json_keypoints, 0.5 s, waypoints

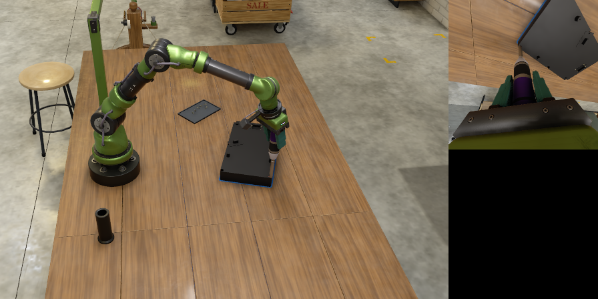R 513 -132 948, 25 16 -96, -50 86 1, 40. Camera 143 -1389 1902, 13 78 -61, 99 -14 3
{"arm": {"points": [483.8, -151.4, 1063.0, 528.4, -158.2, 947.9, 498.5, -106.6, 948.7]}}

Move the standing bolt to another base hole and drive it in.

{"arm": {"points": [483.7, -151.0, 1056.9, 526.0, -153.7, 941.9, 501.4, -110.6, 942.6]}}
